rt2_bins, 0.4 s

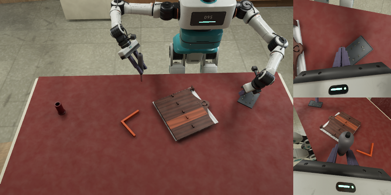R 415 -397 223, 38 52 -77, 80 -60 -1, 31. L 480 212 67, -36 -14 -92, -37 93 0, 2. Base. Camera 1405 -359 1235, -61 -1 -79, 0 100 -2

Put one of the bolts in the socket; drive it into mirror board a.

0 128 128 128 128 128 128 254 130 96 131 105 179 196 247 128 128 128
